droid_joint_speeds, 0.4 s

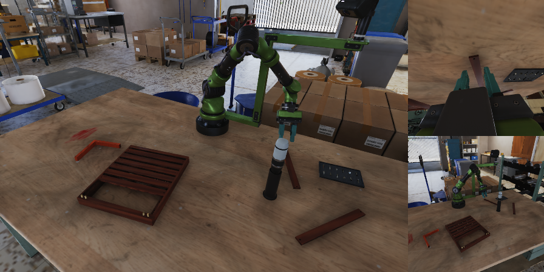R joints -54 38 61 124 -92 74 -64, -4 366 54, 39 17 -91, -40 92 0, 37. Camera 871 459 586, -72 -42 -54, -51 86 1

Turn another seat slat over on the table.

[-0.06, 0.24, -0.06, 0.02, -0.28, 0.06, 0.20, 0.63]
